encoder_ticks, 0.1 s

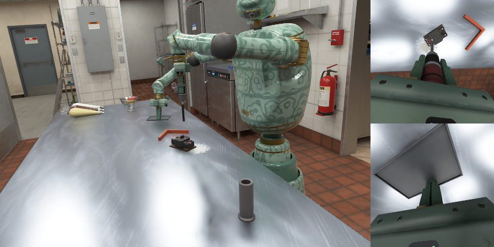R joints 91 66 -122 57 -70 59 92, 482 -571 17, 15 17 -97, -74 68 1, 2. L joints 107 11 -86 89 136 -117 -79, 474 -1 280, 1 0 -100, -29 -96 0, 34. Torso joints 292. Base. Camera 804 1164 480, -27 -92 -28, -95 30 -8
3078,2800,665,2694,1254,2722,3099,2,3269,2178,1066,3066,3599,721,1146,34,292,0,0,2048

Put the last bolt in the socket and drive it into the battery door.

3101,2810,660,2711,1235,2735,3105,0,3270,2179,1066,3066,3600,721,1147,24,292,0,0,2048
